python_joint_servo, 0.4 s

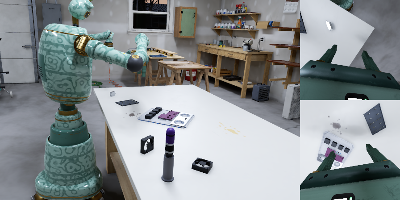R joints 70 56 -49 122 145 -147 131, 411 -277 251, -1 0 -100, 22 98 0, 96. L joints 89 61 -72 122 136 -126 106, 409 265 255, 0 0 -100, 0 100 0, 78. Torso joints 308. Base. Camera -393 -1696 557, 51 82 -28, 86 -52 4
right.servo_j([1.227, 0.985, -0.859, 2.123, 2.533, -2.567, 2.286])
right.gripper.move(0.096)
left.servo_j([1.553, 1.057, -1.254, 2.137, 2.377, -2.204, 1.850])
left.gripper.move(0.078)
torso.move(0.308)
base.move(0.000, 0.000, 0.000)

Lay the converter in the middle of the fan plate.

right.servo_j([1.224, 0.987, -0.856, 2.124, 2.532, -2.566, 2.283])
left.servo_j([1.555, 1.055, -1.256, 2.137, 2.379, -2.206, 1.853])
base.move(-0.001, -0.010, 0.026)
